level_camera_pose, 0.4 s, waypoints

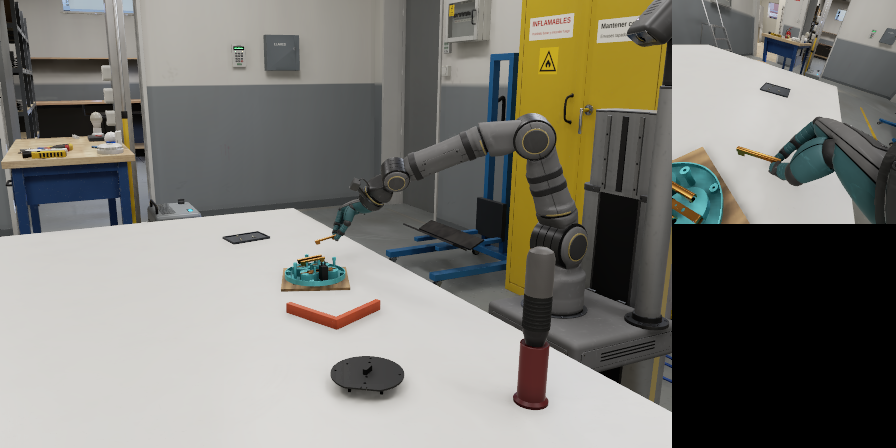R -2 379 1449, -46 86 -23, -39 4 92, 0, tips 13 32 104, 14 45 105, 6 37 54. Base. Camera 448, 0 23 97, 100 1 0
R499595612454586477461504592000t500500500i500500500m500500500 B500500500

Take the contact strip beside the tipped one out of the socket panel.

R495602620449583476462504593000t500507498i501493498
